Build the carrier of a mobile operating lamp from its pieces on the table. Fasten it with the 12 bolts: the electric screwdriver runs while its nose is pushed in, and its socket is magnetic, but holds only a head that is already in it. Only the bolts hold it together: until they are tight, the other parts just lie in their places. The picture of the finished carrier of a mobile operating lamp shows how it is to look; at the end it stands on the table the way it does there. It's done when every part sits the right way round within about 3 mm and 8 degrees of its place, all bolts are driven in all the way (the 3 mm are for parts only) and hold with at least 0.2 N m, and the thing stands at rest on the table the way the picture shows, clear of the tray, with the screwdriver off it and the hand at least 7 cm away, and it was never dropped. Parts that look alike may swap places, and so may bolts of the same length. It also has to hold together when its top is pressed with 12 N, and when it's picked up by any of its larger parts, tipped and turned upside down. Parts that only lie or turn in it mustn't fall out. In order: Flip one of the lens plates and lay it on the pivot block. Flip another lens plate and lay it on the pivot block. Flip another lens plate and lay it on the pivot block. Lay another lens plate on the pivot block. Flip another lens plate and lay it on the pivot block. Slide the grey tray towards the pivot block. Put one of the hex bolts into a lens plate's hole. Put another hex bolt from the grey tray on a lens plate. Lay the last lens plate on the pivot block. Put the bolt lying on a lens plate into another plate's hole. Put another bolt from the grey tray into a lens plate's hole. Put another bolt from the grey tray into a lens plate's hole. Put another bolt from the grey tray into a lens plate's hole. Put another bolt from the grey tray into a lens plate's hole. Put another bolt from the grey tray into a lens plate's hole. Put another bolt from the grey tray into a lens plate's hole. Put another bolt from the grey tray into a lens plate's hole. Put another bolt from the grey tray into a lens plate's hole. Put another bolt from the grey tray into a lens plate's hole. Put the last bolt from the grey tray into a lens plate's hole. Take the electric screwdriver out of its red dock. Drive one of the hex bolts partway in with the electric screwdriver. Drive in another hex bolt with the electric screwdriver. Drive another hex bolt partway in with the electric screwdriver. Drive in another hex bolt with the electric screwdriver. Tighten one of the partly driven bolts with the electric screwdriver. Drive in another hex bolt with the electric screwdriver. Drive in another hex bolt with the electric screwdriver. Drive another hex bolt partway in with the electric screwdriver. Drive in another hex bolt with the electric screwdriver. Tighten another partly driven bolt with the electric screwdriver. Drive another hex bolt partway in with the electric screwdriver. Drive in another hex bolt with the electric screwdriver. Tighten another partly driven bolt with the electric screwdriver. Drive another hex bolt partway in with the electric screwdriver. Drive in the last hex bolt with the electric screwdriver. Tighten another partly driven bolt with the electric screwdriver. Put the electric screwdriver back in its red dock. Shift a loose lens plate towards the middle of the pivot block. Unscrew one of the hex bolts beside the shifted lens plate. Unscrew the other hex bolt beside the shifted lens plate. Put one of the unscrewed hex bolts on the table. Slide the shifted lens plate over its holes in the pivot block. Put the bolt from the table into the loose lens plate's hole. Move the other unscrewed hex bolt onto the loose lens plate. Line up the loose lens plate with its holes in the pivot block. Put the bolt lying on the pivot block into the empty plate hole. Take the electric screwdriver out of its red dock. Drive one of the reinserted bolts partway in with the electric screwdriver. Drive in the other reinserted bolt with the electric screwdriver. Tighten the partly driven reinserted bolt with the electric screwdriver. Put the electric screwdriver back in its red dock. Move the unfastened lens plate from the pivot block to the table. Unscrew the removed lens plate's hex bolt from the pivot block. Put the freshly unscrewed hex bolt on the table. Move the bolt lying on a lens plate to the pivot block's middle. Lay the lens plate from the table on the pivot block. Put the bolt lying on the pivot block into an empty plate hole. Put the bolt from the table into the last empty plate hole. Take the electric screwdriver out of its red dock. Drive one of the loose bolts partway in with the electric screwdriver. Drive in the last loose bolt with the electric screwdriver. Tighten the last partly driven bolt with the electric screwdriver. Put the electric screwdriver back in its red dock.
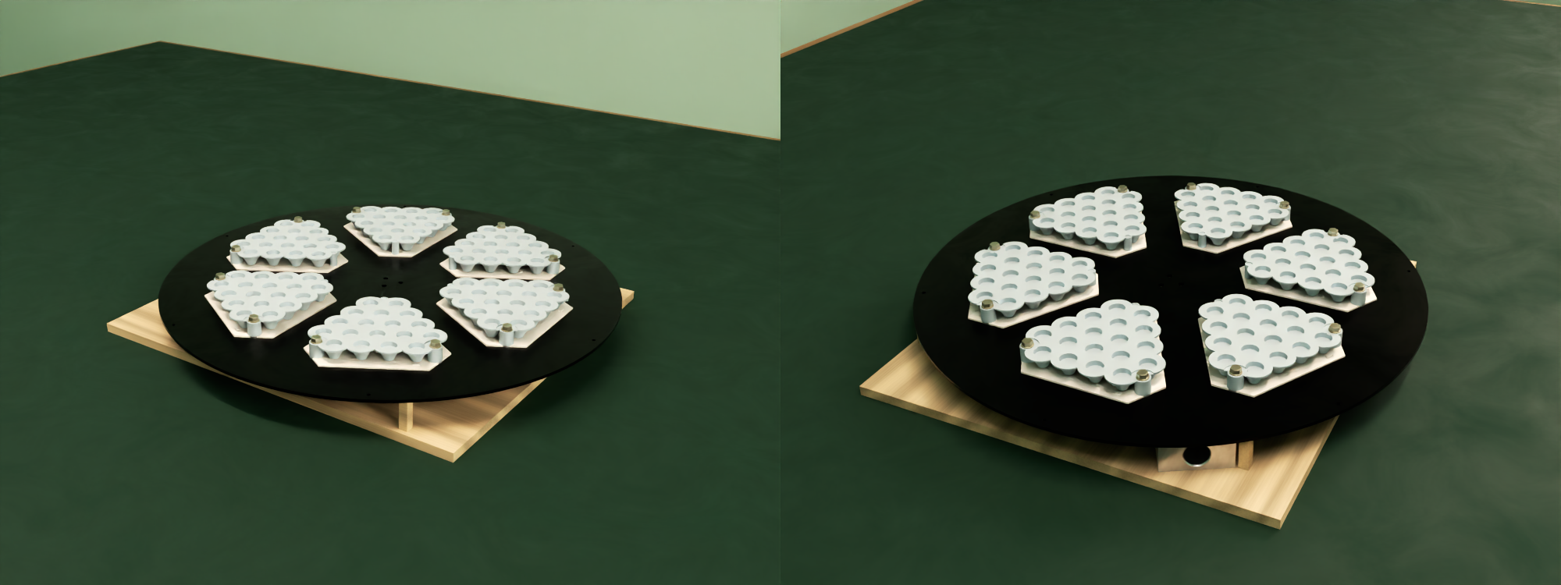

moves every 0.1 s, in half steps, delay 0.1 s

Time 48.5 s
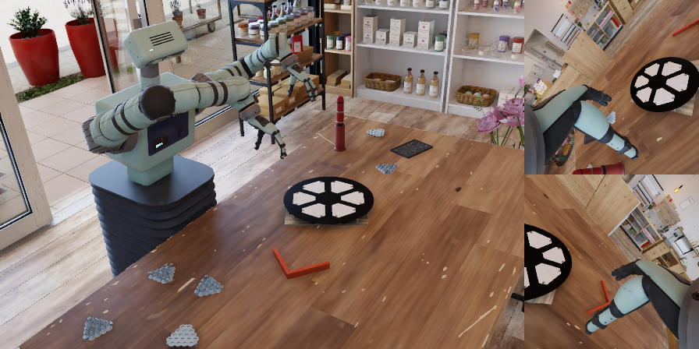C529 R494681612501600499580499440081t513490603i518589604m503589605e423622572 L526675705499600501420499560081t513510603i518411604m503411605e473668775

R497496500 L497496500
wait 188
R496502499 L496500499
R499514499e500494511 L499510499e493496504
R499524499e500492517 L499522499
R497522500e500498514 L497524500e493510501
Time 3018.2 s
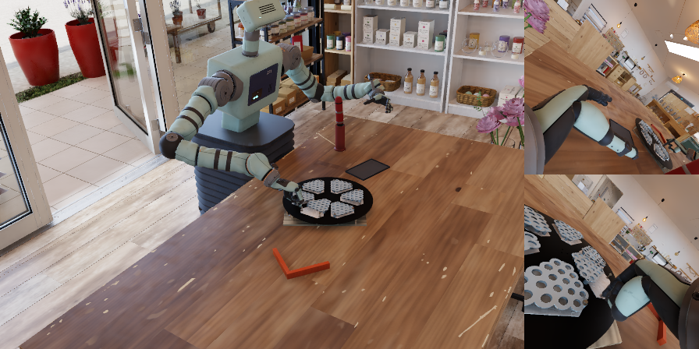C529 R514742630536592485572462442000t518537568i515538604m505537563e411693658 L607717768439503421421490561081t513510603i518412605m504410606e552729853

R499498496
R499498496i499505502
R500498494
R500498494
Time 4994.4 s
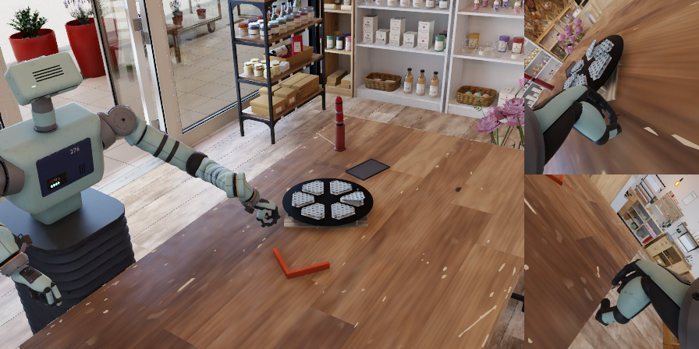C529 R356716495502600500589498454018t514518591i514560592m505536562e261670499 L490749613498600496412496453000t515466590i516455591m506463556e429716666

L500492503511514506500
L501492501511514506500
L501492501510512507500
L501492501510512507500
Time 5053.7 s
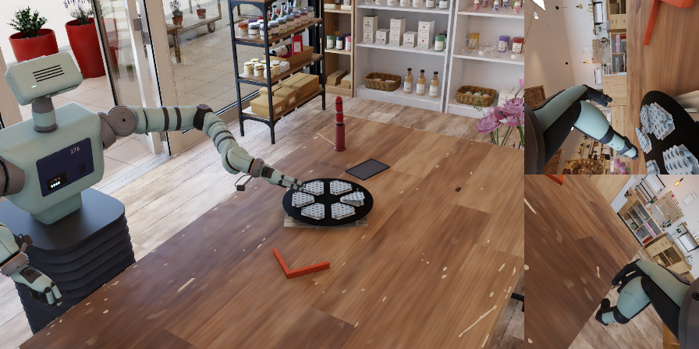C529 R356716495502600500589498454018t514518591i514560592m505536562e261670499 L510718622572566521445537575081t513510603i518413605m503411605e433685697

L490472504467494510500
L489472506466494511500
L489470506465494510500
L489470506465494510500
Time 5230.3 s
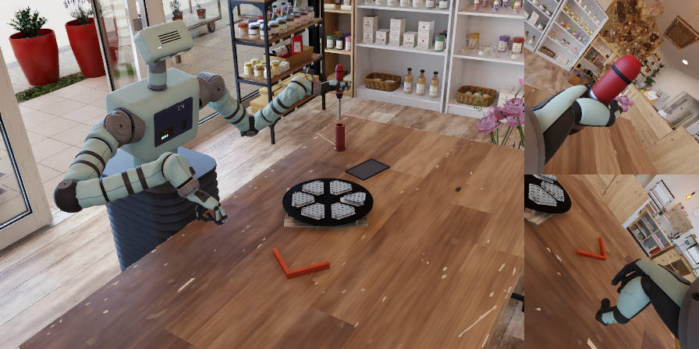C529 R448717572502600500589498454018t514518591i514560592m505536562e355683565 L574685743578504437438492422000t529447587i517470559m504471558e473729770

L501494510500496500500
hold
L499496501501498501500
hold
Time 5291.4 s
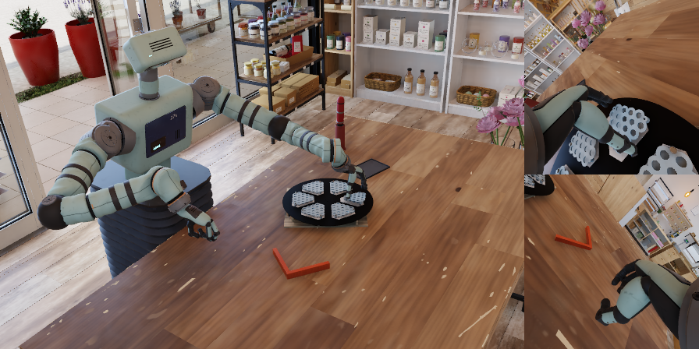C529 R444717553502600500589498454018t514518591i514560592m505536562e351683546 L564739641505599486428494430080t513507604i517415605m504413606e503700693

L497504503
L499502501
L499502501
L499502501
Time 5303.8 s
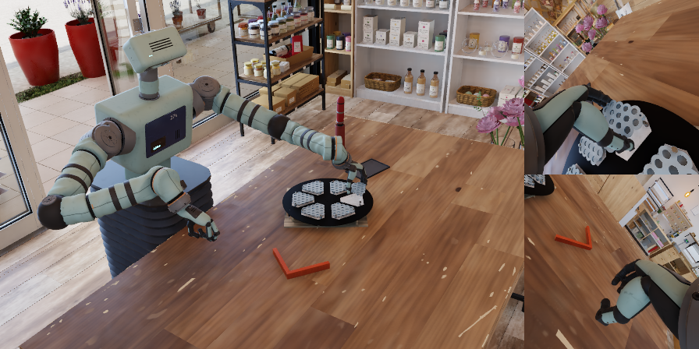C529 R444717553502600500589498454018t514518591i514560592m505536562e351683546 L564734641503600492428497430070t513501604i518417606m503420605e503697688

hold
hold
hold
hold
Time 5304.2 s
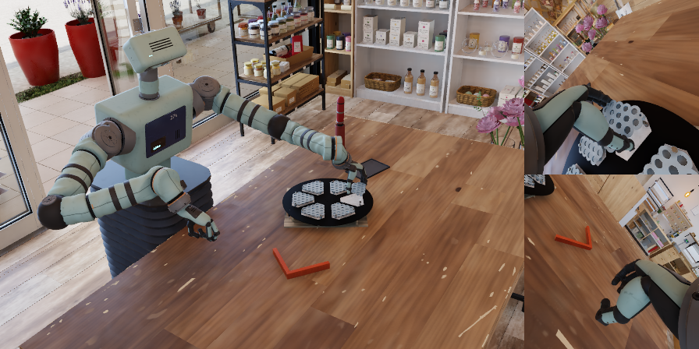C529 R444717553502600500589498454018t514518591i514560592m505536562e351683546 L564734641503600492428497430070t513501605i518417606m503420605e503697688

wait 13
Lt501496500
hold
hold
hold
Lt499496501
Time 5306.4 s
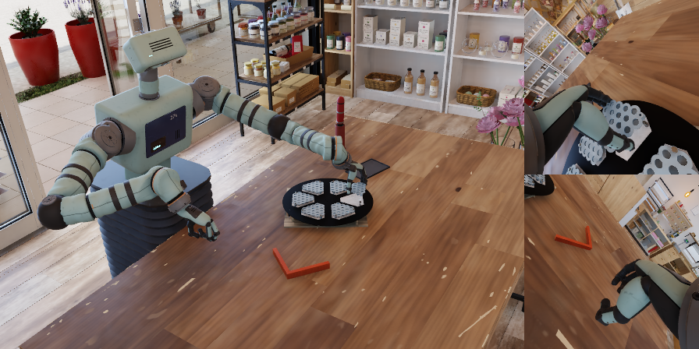C529 R444717553502600500589498454018t514518591i514560592m505536562e351683546 L564734641503600492428497430070t513501605i518417606m503420605e503697688

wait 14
L499494504
L499492507t500497500
L494490517500502500500
L488490531501506501500
L485494545501508501500i500501500
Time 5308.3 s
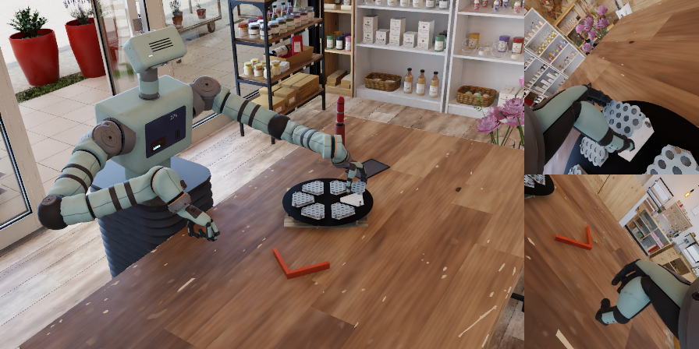C529 R444717553502600500589498454018t514518591i514560592m505536562e351683546 L564733643503600493428497431070t513501604i518417606m503420605e504699693

L487498555501510501500
L484500561503510500500
L482500562503510500500e501516566
L481498561501510501500
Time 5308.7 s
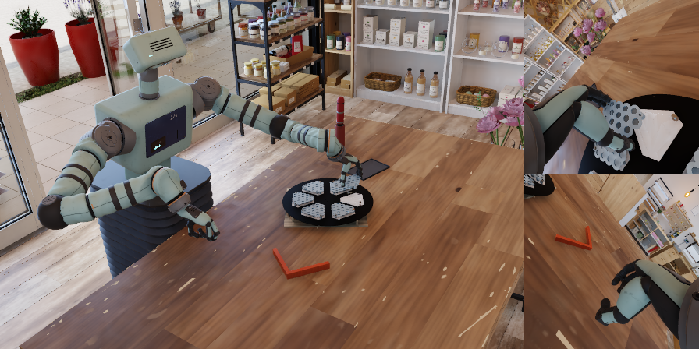C529 R444717553502600500589498454018t514518591i514560592m505536562e351683546 L561733655503600494422498437070t513501604i518417606m503420605e504704708

L482498562501510501500
L482498559504510501500
L482498556504508501500
L480500556501508501500
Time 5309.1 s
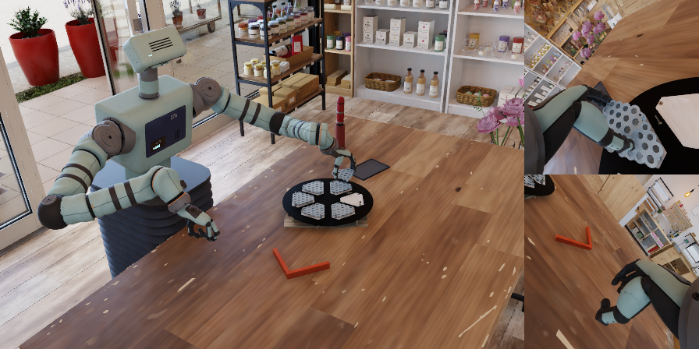C529 R444717553502600500589498454018t514518591i514560592m505536562e351683546 L557733668502600495418499443070t513501604i518417606m503420605e502706723

L480500559501510501500
L480500559504510501500
L482500559504510501500
L482498559501510501500
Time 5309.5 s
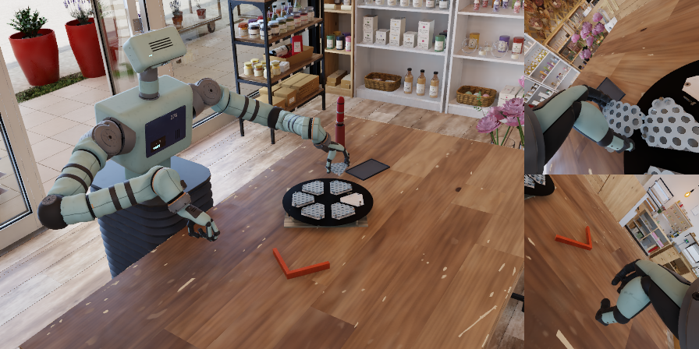C529 R444717553502600500589498454018t514518591i514560592m505536562e351683546 L553734681502600497414500450070t513501604i518417606m503420605e499706738

L481496561501510501500
L482498562503510500500
L481500561503510500500
L480498556503510503500
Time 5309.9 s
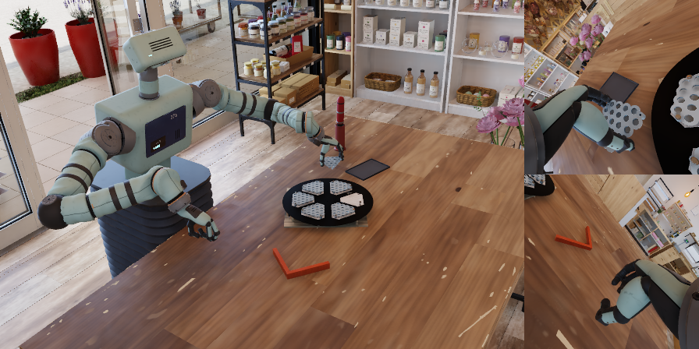C529 R444717553502600500589498454018t514518591i514560592m505536562e351683546 L549734694502600498410501457070t513501604i518417606m503420605e493702753

L481496555504508501500
L482496554503508500500
L484498555501510501500
L484506547501508501500
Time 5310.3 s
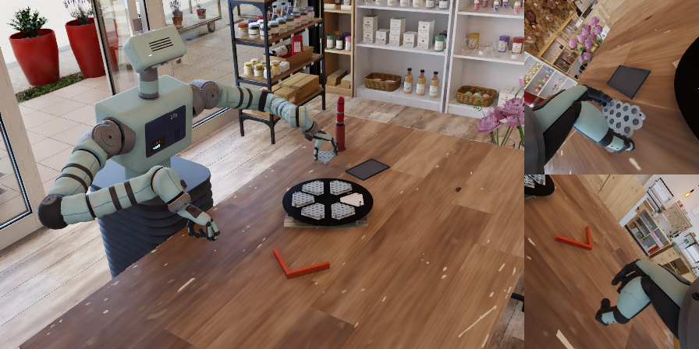C529 R444717553502600500589498454018t514518591i514560592m505536562e351683546 L545734706501600500407501464070t513501604i518417606m503420605e486696765

L488514534503504500500i499502500
L493526518503502500500
L496534507
L497536503500500500500
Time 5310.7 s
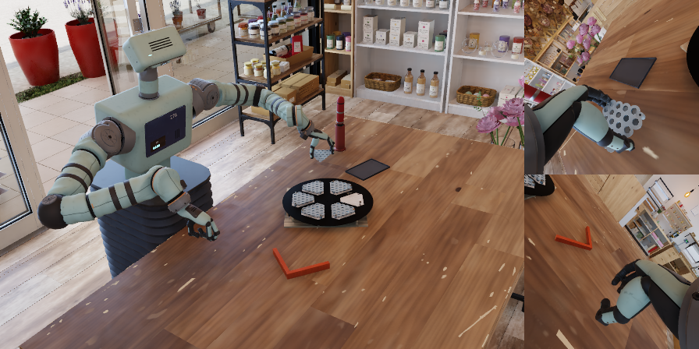C529 R444717553502600500589498454018t514518591i514560592m505536562e351683546 L543739712500600501406501467070t513501604i518418605m503420605e482697769

L497536503t501497501
L496528501
L499514501
L499506501t500496500
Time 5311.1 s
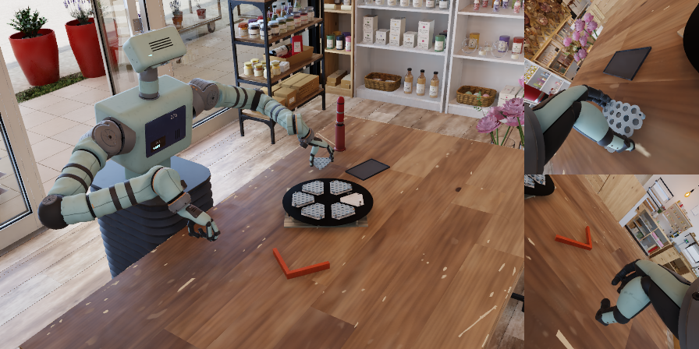C529 R444717553502600500589498454018t514518591i514560592m505536562e351683546 L543746713500600501406501467070t513502605i518418605m503421605e481700768

hold
hold
L497496500t499497500
hold
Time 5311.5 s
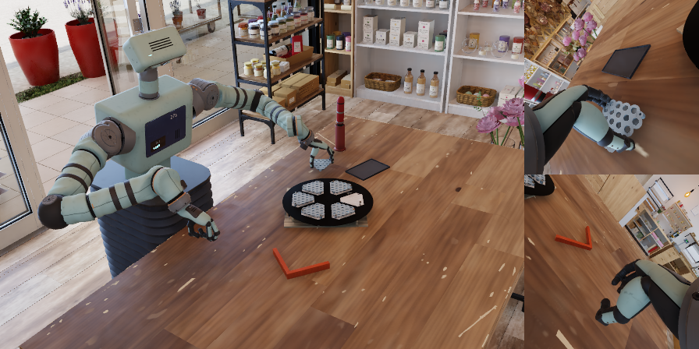C529 R444717553502600500589498454018t514518591i514560592m505536562e351683546 L543747713500600501406501467070t513501604i518417605m503421605e481701768

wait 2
L500498500
L500502500
L497504500
L497506500
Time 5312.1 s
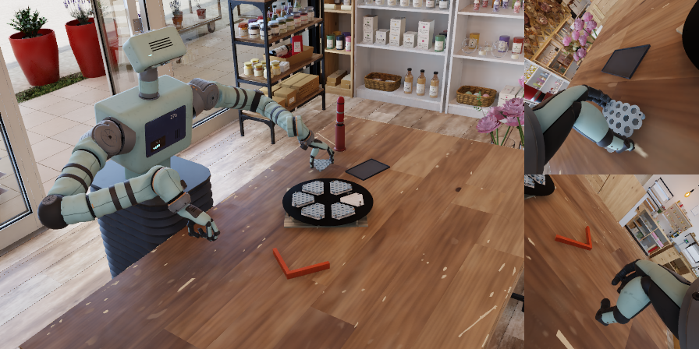C529 R444717553502600500589498454018t514518591i514560592m505536562e351683546 L543748712500600501406501467070t513501604i518417605m503421605e481701768

L499506501
L499506501
L499506501
L500506500
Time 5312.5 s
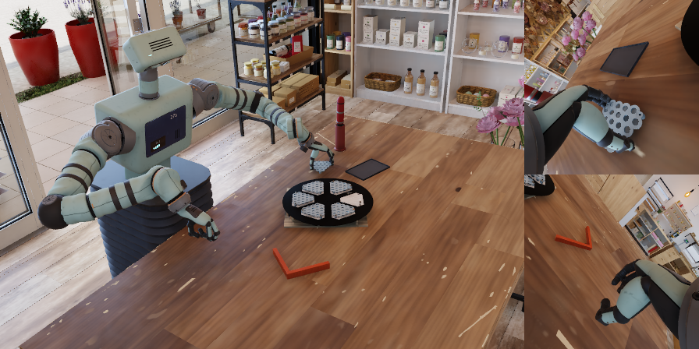C529 R444717553502600500589498454018t514518591i514560592m505536562e351683546 L543750712500600501406501467070t513501604i518417605m503421605e480702768

L497508500
L499496501
L499496501
Lt500497501i500501501
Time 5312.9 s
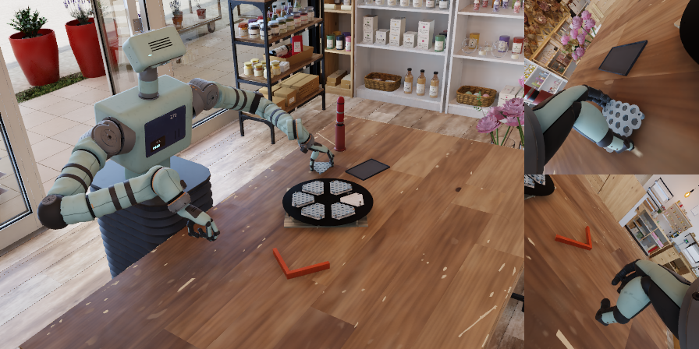C529 R444717553502600500589498454018t514518591i514560592m505536562e351683546 L543751712500600501406501467069t512501604i517418605m503421605e480703767

hold
hold
Li500502500
hold
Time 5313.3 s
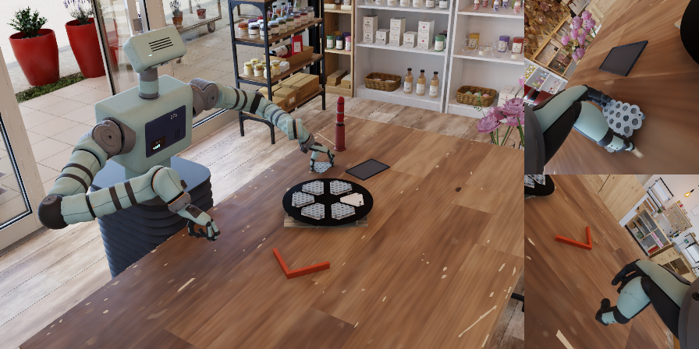C529 R444717553502600500589498454018t514518591i514560592m505536562e351683546 L543751712500600501406501467070t512501605i518417606m503421605e480703767

hold
L496498501t500498500m500501500
L496496501t500499500i500500501m500501500
Lt500501500i500499500m500499500
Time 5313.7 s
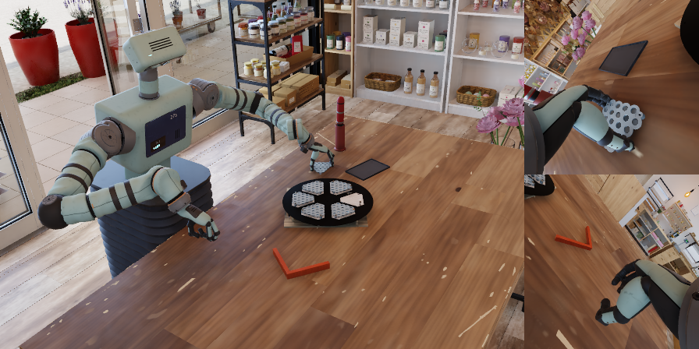C529 R444717553502600500589498454018t514518591i514560592m505536562e351683546 L543751712500600501406501467070t512501605i518417606m503420605e480703768

Lt500502500i500499500m500498500
Lt500502500i500499500m500497500
Lt500502500i500496499m500497500
Lt500503500i500494498m500496500
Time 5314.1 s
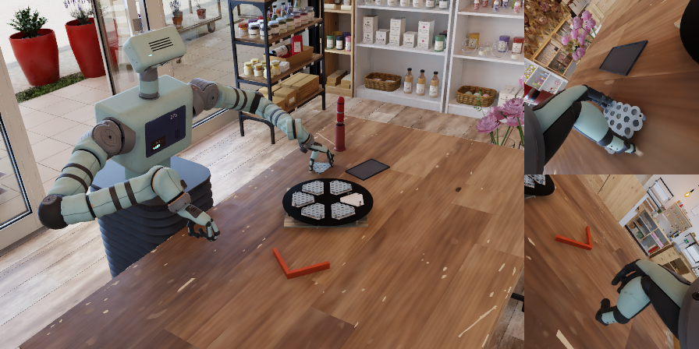C529 R444717553502600500589498454018t514518591i514560592m505536562e351683546 L543751712500600501406501467074t512504604i518417606m503418605e480703768

L499492501t500503500i500496499m500496500
L499486501m500496500
L497478500i499500500
L499468499i500501500
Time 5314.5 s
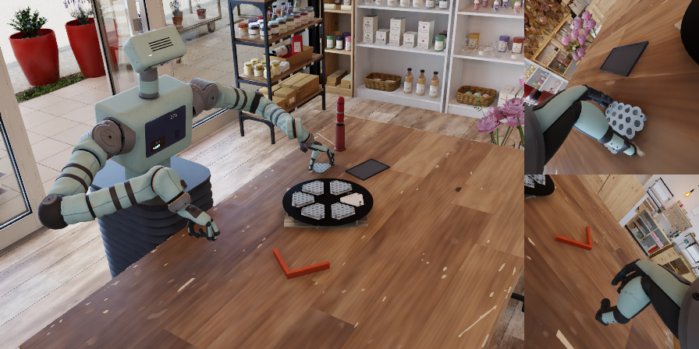C529 R444717553502600500589498454018t514518591i514560592m505536562e351683546 L543749713500600501406501467081t512507604i518413605m503414605e480701768

L500456500
L500452500
L499460501
L499472501
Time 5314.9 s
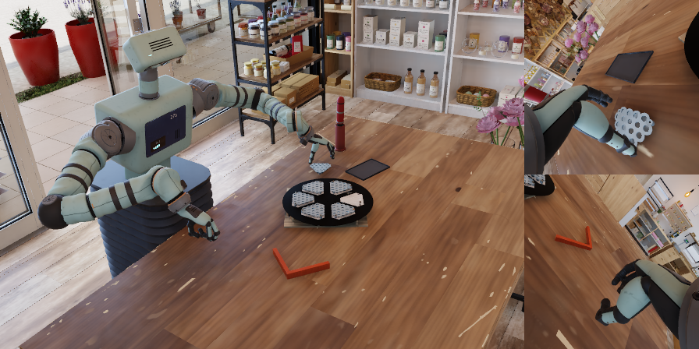C529 R444717553502600500589498454018t514518591i514560592m505536562e351683546 L543740712501600501406501467081t512507604i518414605m503413605e482697769

L499484501
hold
hold
hold
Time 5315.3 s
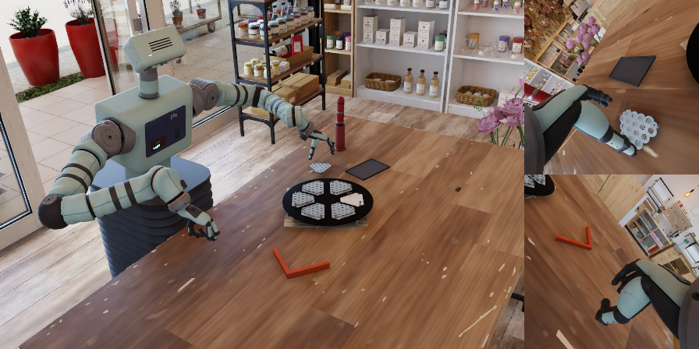C529 R444717553502600500589498454018t514518591i514560592m505536562e351683546 L543738712500600501406501467081t512507604i518414605m503413605e482696769

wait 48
Lm500501500
Lt500501500i498499500m500510500
Lt501502499i497498499m501535489
Lt501503499i496498499m502547469
Li496499499m502538463
Lt500501500m501517471
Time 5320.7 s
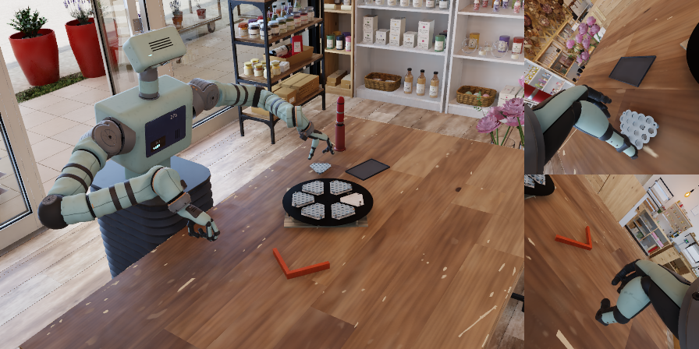C529 R444717553502600500589498454018t514518591i514560592m505536562e351683546 L543738712500600501406501467061t513510603i514414605m504459579e482696769

Li499497499
Lm500502494
Lm500501496
hold
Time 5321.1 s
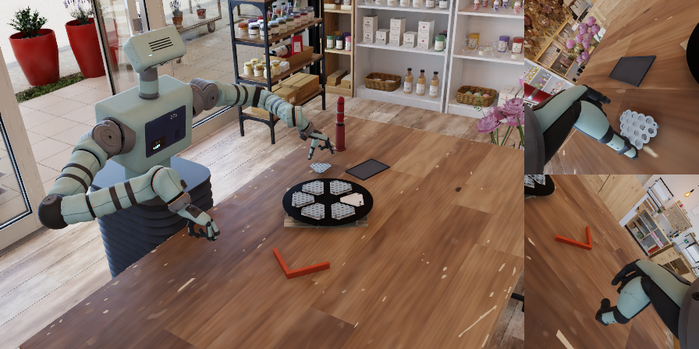C529 R444717553502600500589498454018t514518591i514560592m505536562e351683546 L543738712500600501406501467060t513510603i513412604m505464564e482696769

Li500501500
L500496494500504500500t500495501i500506501
L503494483500510500500t500491499i500511496
L509490466500518500500t500488495i500514490
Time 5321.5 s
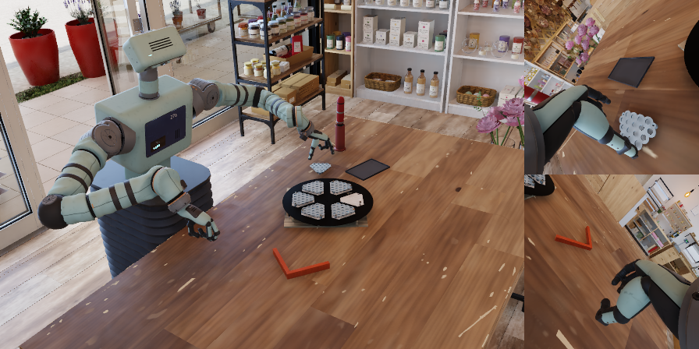C529 R444717553502600500589498454018t514518591i514560592m505536562e351683546 L544738711500600501404501471052t513506604i513418605m505464563e483696768

L513488448499528501500t500487489i500513487
L516486439499534501500t500488487i500510490
L516484437500536500500t500489491i500510496
L516484437500538500500t501489495i501510499
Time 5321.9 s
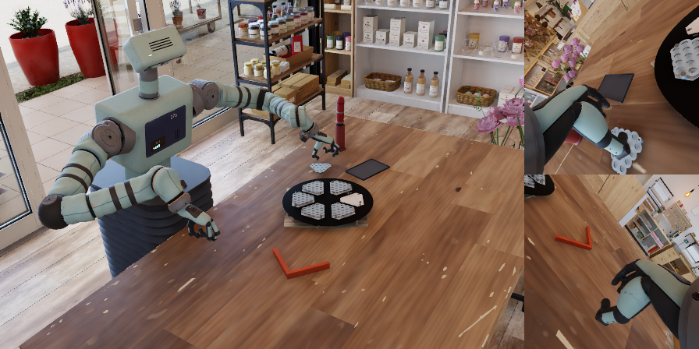C529 R444717553502600500589498454018t514518591i514560592m505536562e351683546 L548735698500600502400500494029t513490592i513434592m505464563e488698762

L519482437499538501500t501490499i502511500
L519480434499538501500t501489500i501505500
L518480432499538501500t500494500i500501499
L516480434500538500500t500498498i501505497m500500499
